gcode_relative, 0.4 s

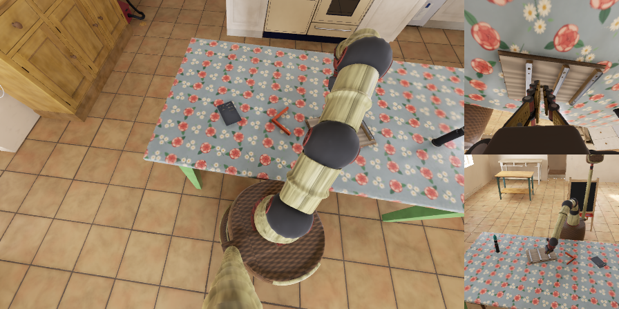R 424 -525 859, -49 -5 -87, 10 -99 0, 5. Base. Camera 34 166 1623, 38 -13 -92, -31 -95 0

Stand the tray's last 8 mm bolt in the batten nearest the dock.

G91 G1 X-10.8 Y-90.7 Z-1.2 A1.4 B-15.5 C-6.3 S6.1
